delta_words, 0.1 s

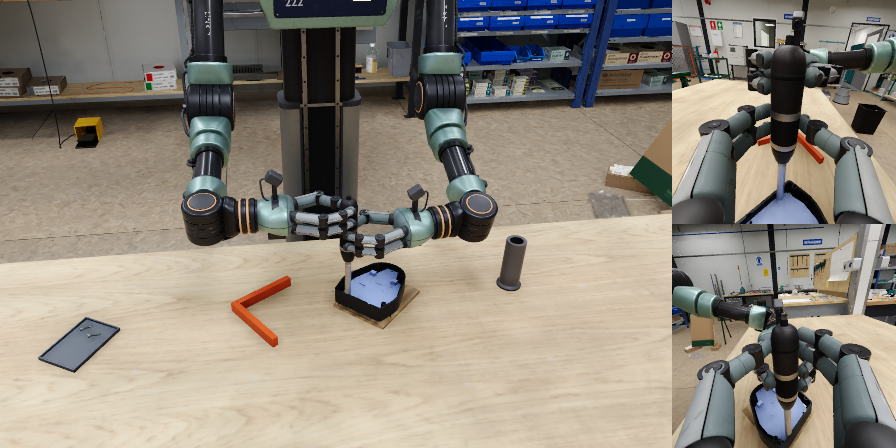R 16 501 862, 100 -1 10, 10 0 -100, 25, tips 0 -20 145, 12 22 147, -12 22 147. L 25 550 862, -97 2 -23, -23 -2 97, 24, tips 0 22 145, 12 -19 146, -12 -19 146. Base. Camera 720, 0 52 85, 100 0 0

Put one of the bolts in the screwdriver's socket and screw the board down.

R left 1 down 5 near 1 tipleft 1 close 15t500527487i500475490m500476490 L down 4 away 1 tipaway 0 close 15t500472487i500522492m500522492 B500500500
